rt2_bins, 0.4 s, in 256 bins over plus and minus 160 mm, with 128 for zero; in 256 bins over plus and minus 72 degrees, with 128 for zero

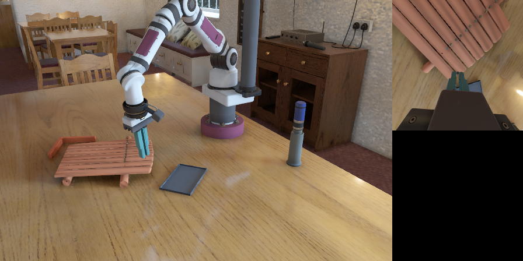R 382 164 75, -12 -11 -99, -92 -37 15, 6. Camera 664 1038 550, -43 -81 -41, -88 47 -1

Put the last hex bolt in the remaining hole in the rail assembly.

0 166 115 131 96 107 117 255
